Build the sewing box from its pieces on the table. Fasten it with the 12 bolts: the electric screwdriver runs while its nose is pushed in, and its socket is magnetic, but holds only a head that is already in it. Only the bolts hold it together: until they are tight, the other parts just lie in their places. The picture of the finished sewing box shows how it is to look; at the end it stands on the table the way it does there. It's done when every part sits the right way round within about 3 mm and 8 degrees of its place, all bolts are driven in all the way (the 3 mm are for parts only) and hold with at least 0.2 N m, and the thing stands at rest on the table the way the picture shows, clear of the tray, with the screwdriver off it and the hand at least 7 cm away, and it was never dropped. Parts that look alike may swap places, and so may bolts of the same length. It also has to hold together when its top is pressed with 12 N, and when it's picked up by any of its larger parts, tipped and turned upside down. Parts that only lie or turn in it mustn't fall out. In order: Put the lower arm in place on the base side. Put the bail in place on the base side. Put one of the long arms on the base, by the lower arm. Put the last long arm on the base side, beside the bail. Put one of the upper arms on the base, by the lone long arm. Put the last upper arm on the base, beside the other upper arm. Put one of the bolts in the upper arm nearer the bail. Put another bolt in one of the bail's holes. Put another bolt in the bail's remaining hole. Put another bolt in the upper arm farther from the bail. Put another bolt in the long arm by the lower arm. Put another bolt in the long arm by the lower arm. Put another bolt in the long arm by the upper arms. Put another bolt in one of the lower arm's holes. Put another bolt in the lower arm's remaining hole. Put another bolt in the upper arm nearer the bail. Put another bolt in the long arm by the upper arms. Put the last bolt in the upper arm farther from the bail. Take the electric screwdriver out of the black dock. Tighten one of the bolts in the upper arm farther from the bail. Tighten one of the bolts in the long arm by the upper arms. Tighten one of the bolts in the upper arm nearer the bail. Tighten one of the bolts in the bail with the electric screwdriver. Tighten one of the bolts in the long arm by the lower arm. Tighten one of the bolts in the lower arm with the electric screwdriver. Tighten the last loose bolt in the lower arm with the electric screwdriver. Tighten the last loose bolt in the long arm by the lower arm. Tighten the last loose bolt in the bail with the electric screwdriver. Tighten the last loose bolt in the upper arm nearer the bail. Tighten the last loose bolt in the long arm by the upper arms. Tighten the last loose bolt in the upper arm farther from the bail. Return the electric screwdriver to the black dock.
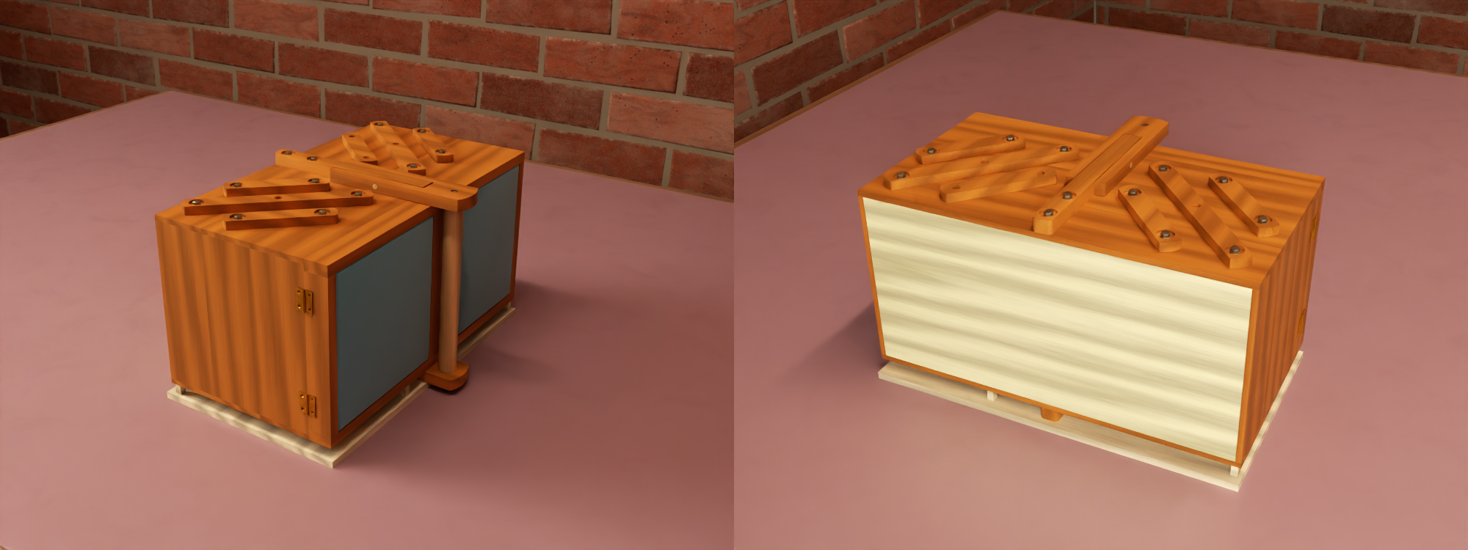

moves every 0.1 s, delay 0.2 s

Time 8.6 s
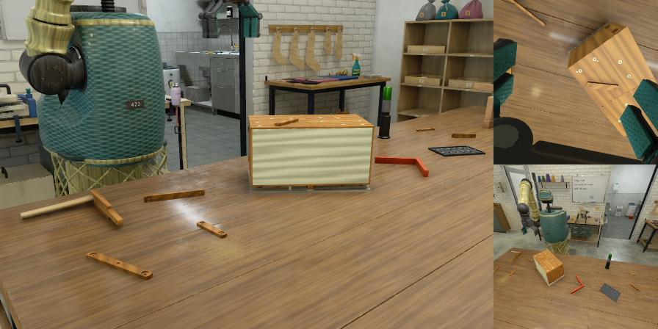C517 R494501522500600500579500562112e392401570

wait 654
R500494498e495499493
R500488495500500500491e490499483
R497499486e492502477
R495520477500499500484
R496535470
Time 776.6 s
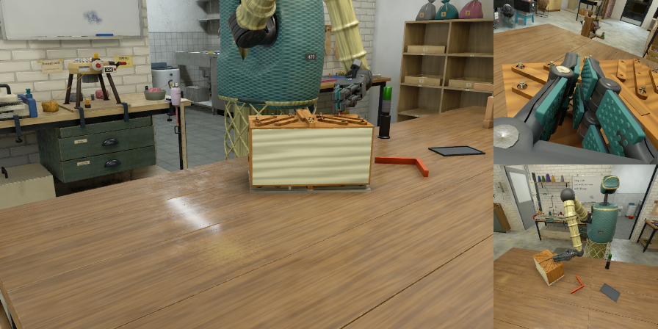C517 R565542541457514411411509545006e548421597

R501501502
hold
R499501500
hold
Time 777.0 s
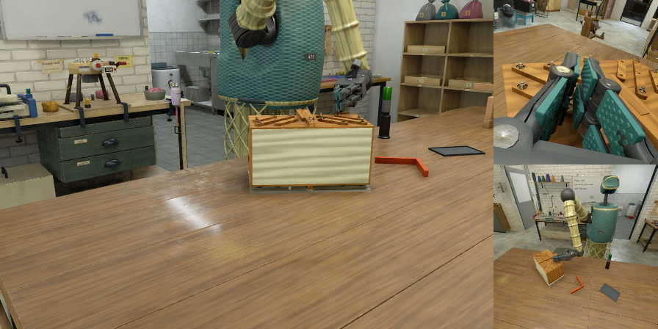C517 R566542541457514411411509545006e549421597

hold
hold
hold
hold
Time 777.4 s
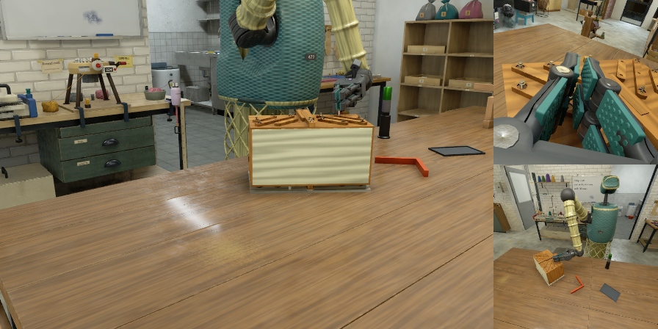C517 R565542541457514411411509545006e548421597

hold
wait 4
R500500500
R499498500
R499497501
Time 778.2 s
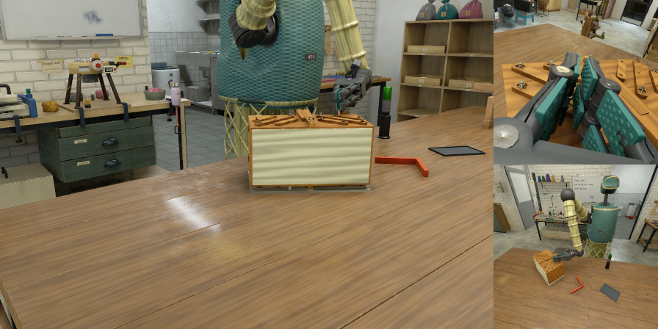C517 R565542541457514411411509545006e548421597

hold
hold
R501501499
hold
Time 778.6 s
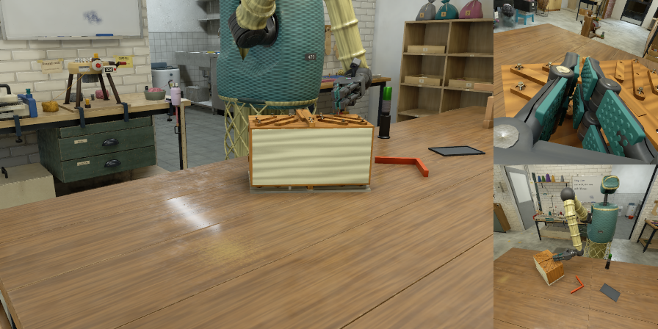C517 R565541541457514411411509545006e548420597

R500501500
R500501501
R500502500
hold
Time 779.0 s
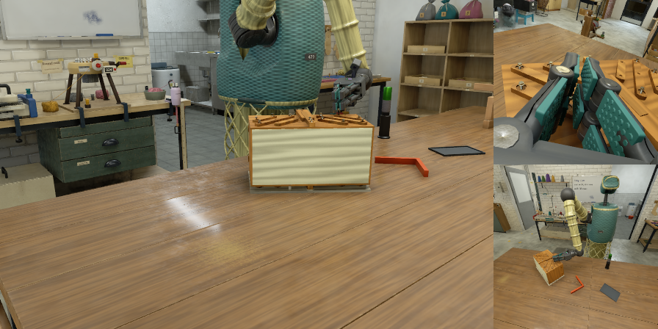C517 R565542541457514411411509545006e548421597

R500500500
hold
hold
hold
hold
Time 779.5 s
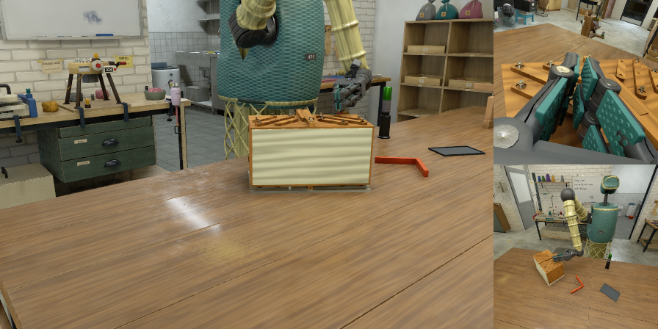C517 R565542541457514411411509545006e548421597

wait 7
R500501500
R500501501
R499501500
hold
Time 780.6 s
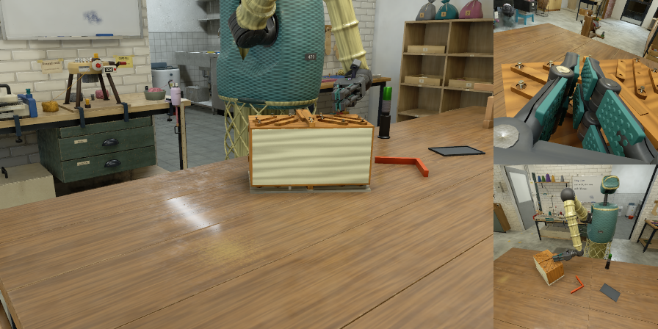C517 R565542541457514411411509545006e548421597

hold
R500501499
R501501500
hold
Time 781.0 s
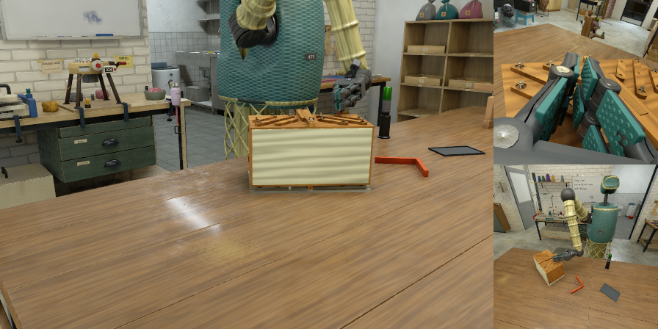C517 R565542541457514411411509545006e549421597

R501501501
hold
R500501501
hold
hold
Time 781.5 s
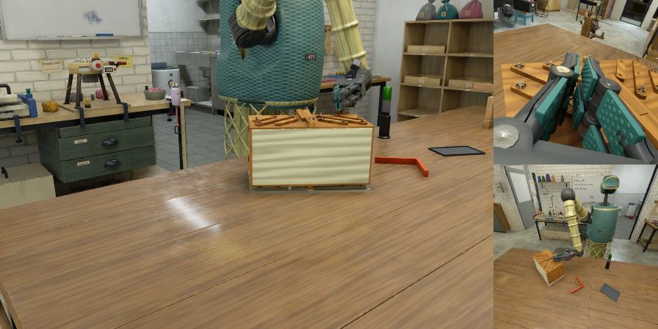C517 R565542541457514411411509545006e549421597

R500501500
hold
hold
hold
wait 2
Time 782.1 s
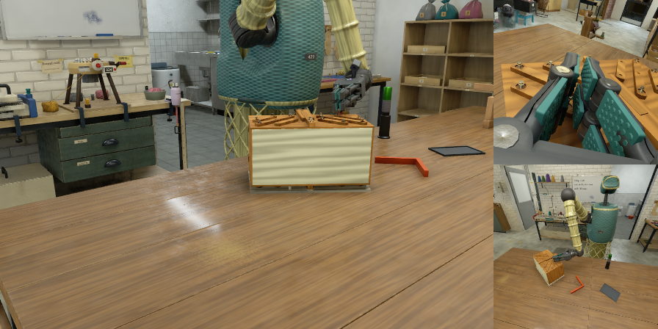C517 R565542541457514411411509545006e549421597

hold
hold
hold
R501499501
R502497501
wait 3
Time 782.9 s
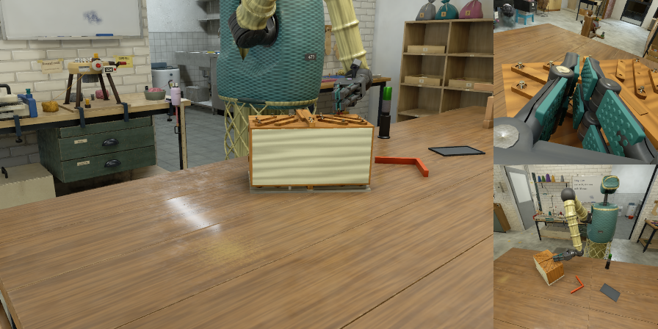C517 R565542541457514411411509545006e549420598

R500501500
R500502501
R500502501
R500502501
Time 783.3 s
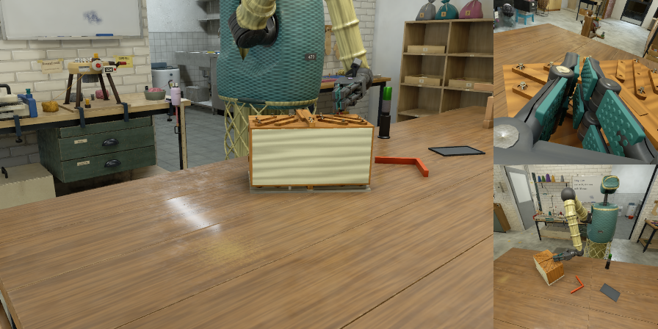C517 R566541541457514411411509545006e549420598

R500501500
R500500500
hold
hold
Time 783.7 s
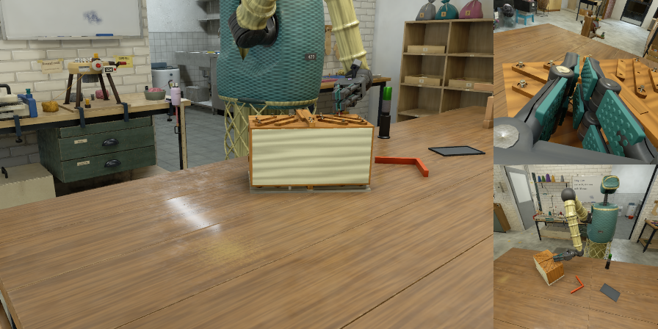C517 R566542541457514411411509545006e549421597

hold
hold
hold
hold
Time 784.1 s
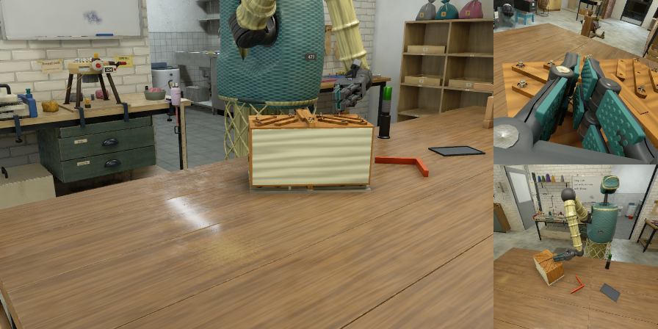C517 R566542541457514411411509545006e549421598

hold
hold
hold
hold
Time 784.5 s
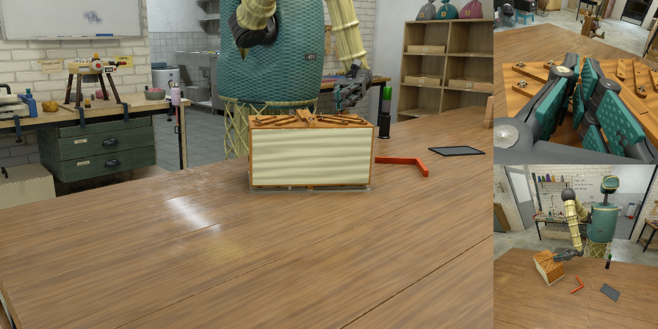C517 R566542541457514411411509545006e549421597

hold
R500501500
hold
hold
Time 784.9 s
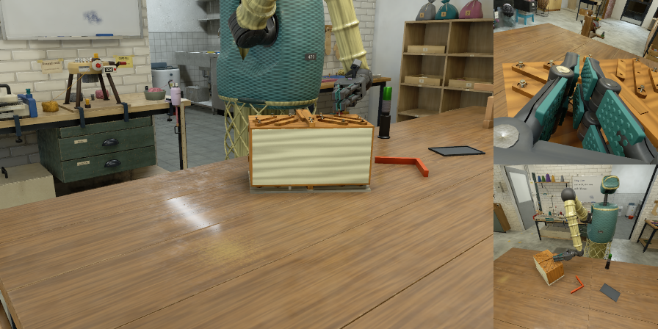C517 R566542541457514411411509545006e549421597

hold
hold
R500500500
hold
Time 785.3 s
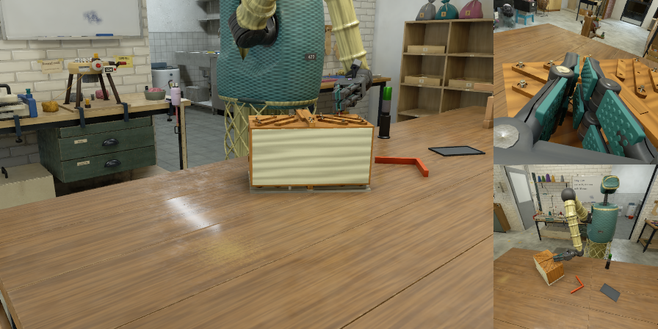C517 R566542541457514411411509545006e549421597

hold
R499500500
hold
R500501499
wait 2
R501501500
hold
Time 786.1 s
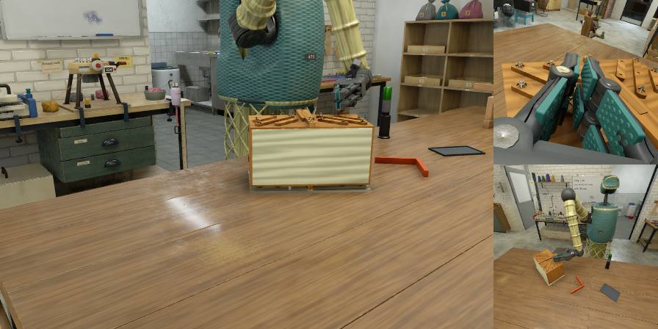C517 R565542541457514411411509545006e549421597

hold
hold
hold
hold
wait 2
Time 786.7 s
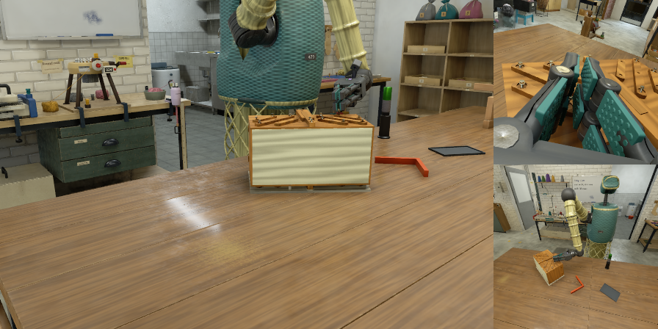C517 R565542541457514411411509545006e550421598

hold
R500500499
R500498498
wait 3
R500500500
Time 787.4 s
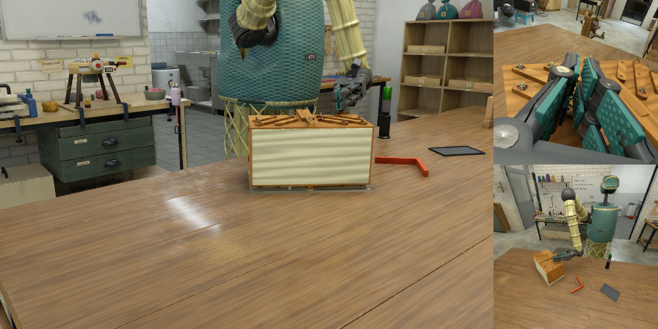C517 R565542541457514411411509545006e549420598

R499500500
R499501500
hold
R500502501
R500502501
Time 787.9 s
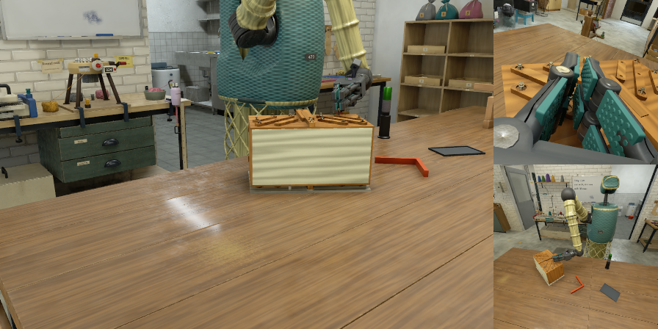C517 R565542541457514411411509545006e549420598

R500502501
R500503500
R500504500
R501504500
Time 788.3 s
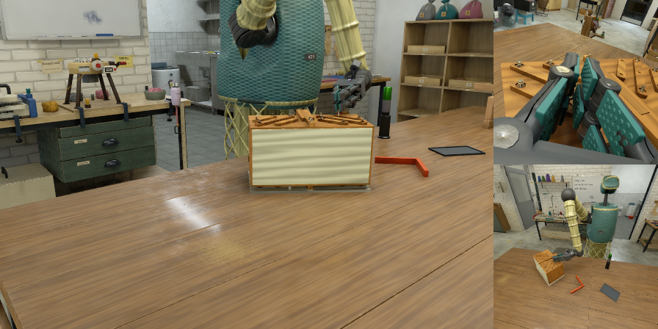C517 R565543541457514411411509545006e550421597

hold
hold
hold
hold
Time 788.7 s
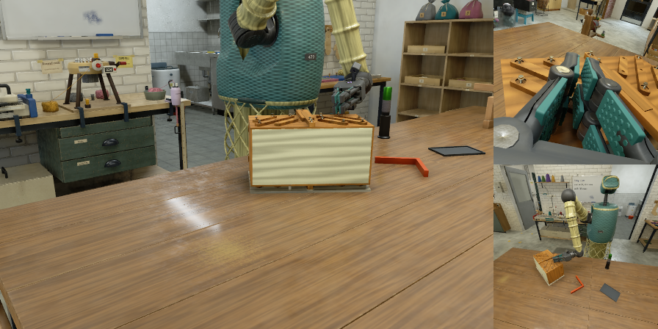C517 R565544541457514411411509545006e551422597

hold
hold
hold
hold
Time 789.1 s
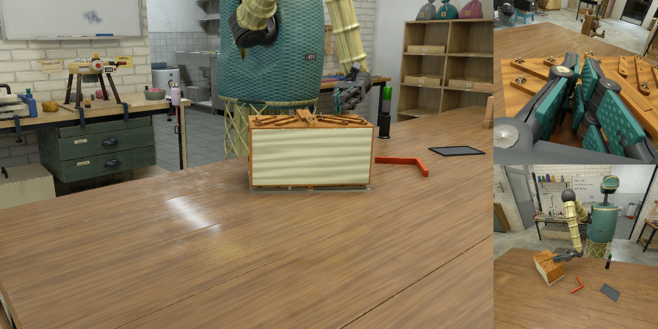C517 R565544541457514411411509545006e550422597

hold
hold
hold
hold
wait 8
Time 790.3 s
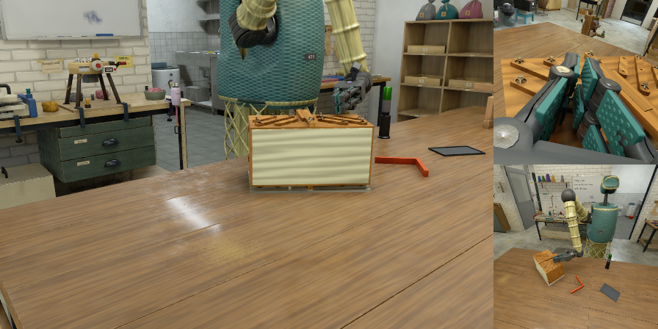C517 R565544541457514411411509545006e550422597

hold
hold
hold
hold
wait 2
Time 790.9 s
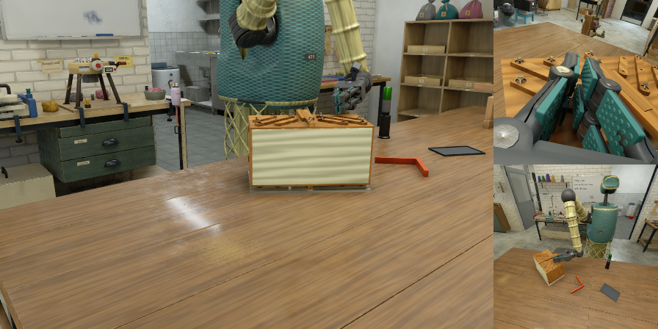C517 R565544541457514411411509545006e550422597

hold
hold
hold
hold
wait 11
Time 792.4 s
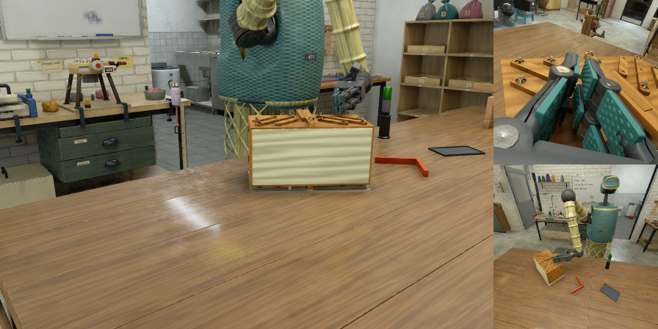C517 R565544541457514411411509545006e550422597

hold
hold
hold
hold
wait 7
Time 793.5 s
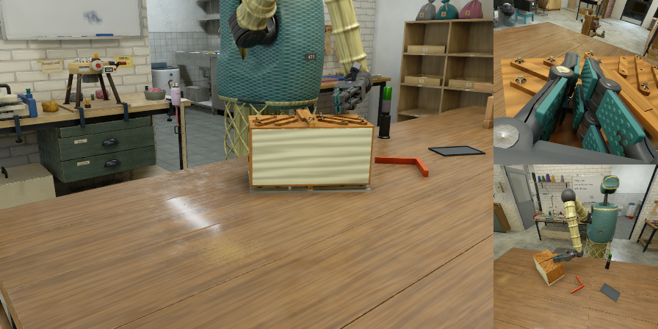C517 R565544541457514411411509545006e550422597

hold
hold
hold
hold
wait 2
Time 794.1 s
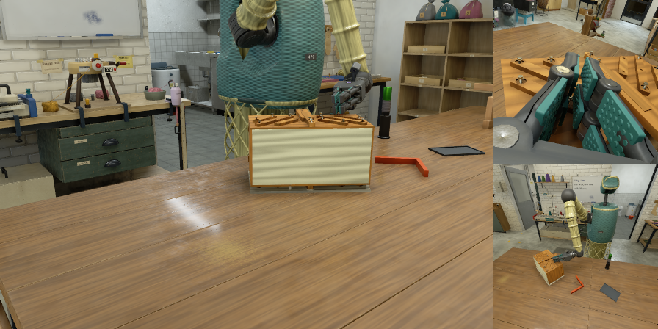C517 R565544541457514411411509545006e550422597

hold
hold
hold
hold
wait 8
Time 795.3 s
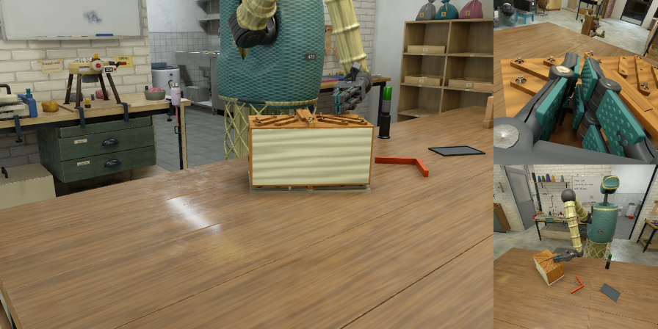C517 R565544541457514411411509545006e550422597

hold
R500500500500500500507
hold
R500499500
hold
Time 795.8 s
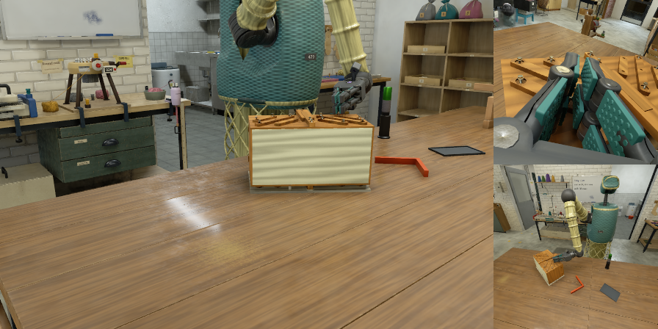C517 R565544541457514411411509545008e550422597

hold
R501491502500501500500e494493502
R502480504501502500500
R508481514505505498505
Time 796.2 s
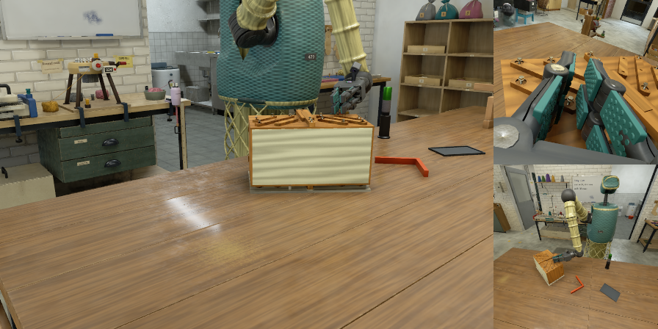C517 R565544541457514411411509545013e550422597

R517490527509508495500e492486507
R524497535511510494500
R526500538512512493504e496495502
R526500539513512492500
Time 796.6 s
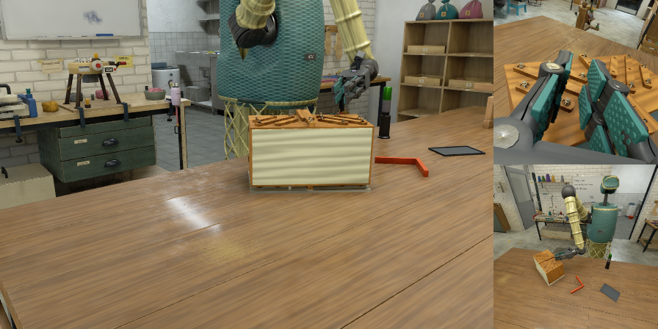C517 R569538547451522415414508551018e547416600

R526500540512513491500e496499498
R527499540512513491500
R527498539512513491505e496502497
R526498538511513490500
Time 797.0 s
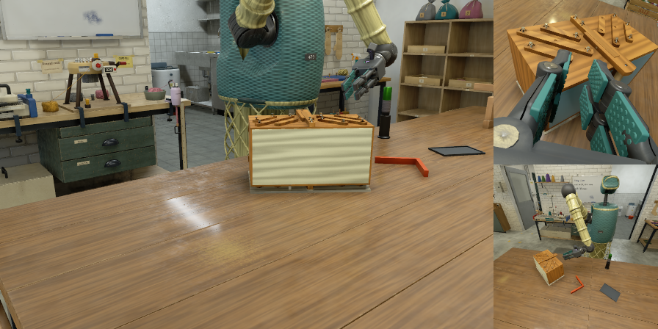C517 R580537563442542430426507566022e546414601

R526498537510513490503e497504496
R526498538509513489500
R526499538509513489500e497505495
R524499540509513488503
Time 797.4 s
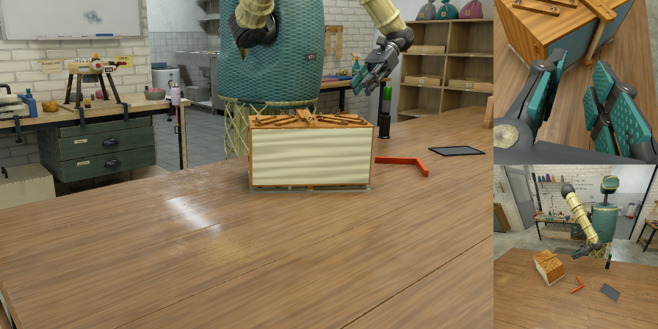C517 R591536580438560449440505580031e545414600

R523500540508513488506e496504495
R522500540507514488500
R523500540507514488500e496504495
R522499540506513487503
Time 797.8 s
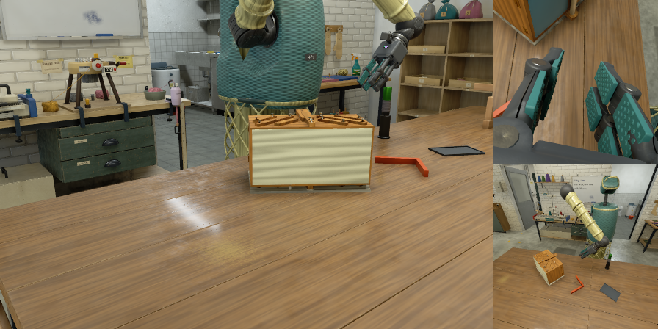C517 R601536596442575468456504590037e544416599

R521499541506513487506
R521499541505514487500e496501497
R522501541504514486500
R523501541503514486500
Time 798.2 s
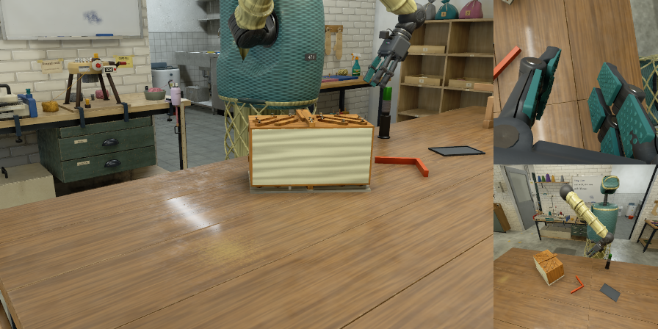C517 R610535613452587485475503597043e543416599

R522499542503514486506e500496503
R523498542502514486500
R523499541501513486500e505493507
R523500541501513486500
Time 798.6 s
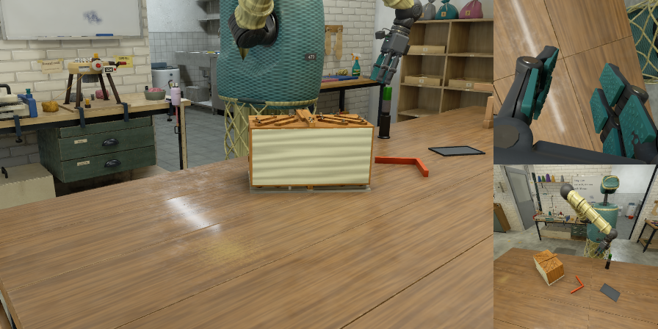C517 R620535631468595497495502600049e543414600

R523499541500514486505
R521500537499513487500e512485520
R519502533499511489500
R513505523500508492500
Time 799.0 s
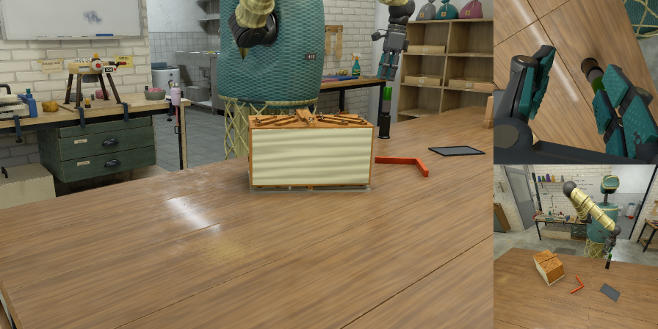C517 R630535648487599501515501599054e547409606

R507509513500504495500
R502509507500502498500
R500506502500501499500
R500503500
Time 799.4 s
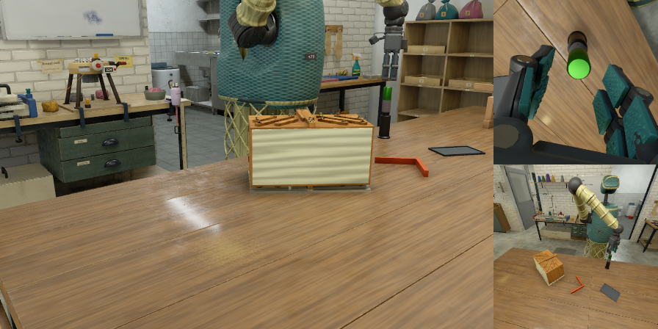C517 R635537658499600500526500596054e553405613

hold
hold
hold
hold
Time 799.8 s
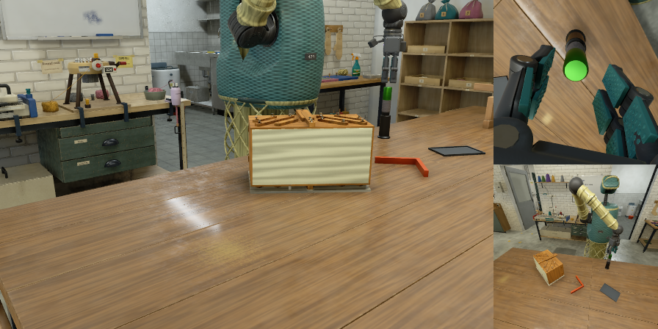C517 R635539658500600500527500596054e554405614

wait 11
R500501501500500500494
R500508500
R499516500500500500491e508508498
R499523501
R500526502
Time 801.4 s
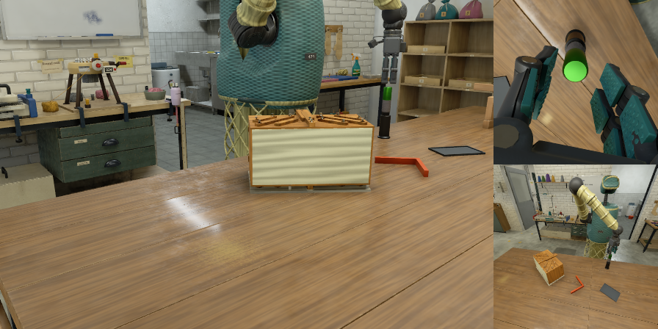C517 R635540659500600500527500596047e555405614

R500527502
R500529502e520512501
R501529501
R501529500500500500503
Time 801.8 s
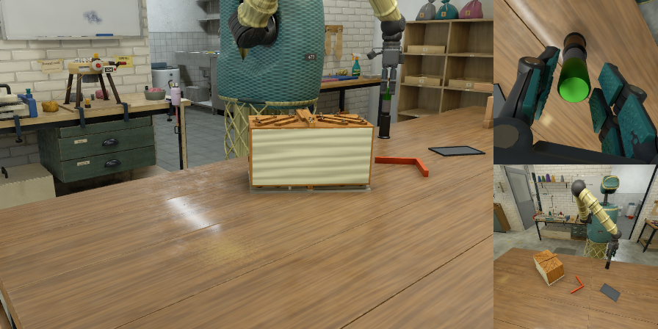C517 R635551659500600500527500596044e562409614

R501522499
R500515500e508508500
R500508500500500499495
R500505499
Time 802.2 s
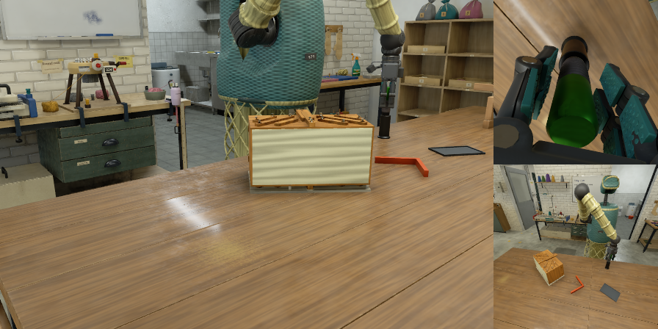C517 R636563659499600500527500596047e570415615

hold
hold
R500500500
hold
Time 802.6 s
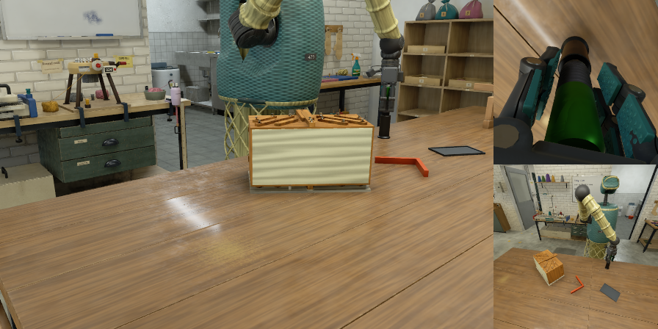C517 R636565659500600500527500596042e571416615

hold
hold
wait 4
R500500500500500500460
R500500500500500500460
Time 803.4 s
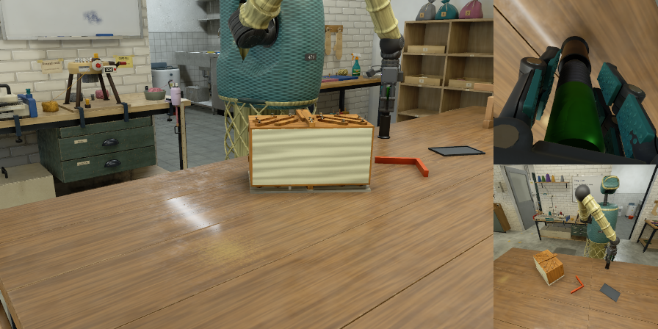C517 R636565659500600500527500596042e571416615

R500500500500500500460
hold
hold
hold
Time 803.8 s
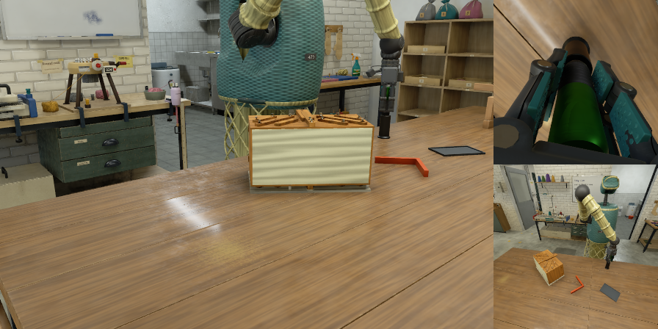C517 R636565658500600500527500596030e571416615

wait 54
R500496501
R500484501
R500471500e481488495
R499463500
